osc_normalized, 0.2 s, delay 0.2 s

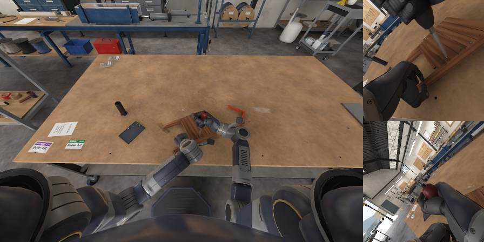R 428 -41 236, -23 97 3, 97 23 7, 0, tips 35 65 102, 20 39 67, 6 37 67, -10 32 63, -22 31 60. L 386 -20 51, 0 0 -100, -95 -30 0, 1, tips 17 -35 106, 19 -58 108, 6 -43 74, -10 -40 66, -21 -39 59. Base. Head 0 55. Camera 105 -1 699, 57 0 -82, 0 -100 0

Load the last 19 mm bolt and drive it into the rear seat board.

[0.000, 0.001, -0.016, 0.000, 0.000, 0.000, 1.00, 0.000, 0.000, 0.000, 0.000, 0.000, 0.000, 0.000, 0.000, 0.000, 0.000, 0.000, 0.000, 0.000, 0.000, 0.000, 0.000, 0.000, 0.000, 0.000, 0.000, 0.000, 0.98, 0.000, 0.000, 0.000, 0.000, 0.000, 0.000, 0.000, 0.000, 0.000, 0.000, 0.000, 0.000, 0.000, 0.000, 0.000, 0.000, 0.000, 0.000, 0.000, 0.000]
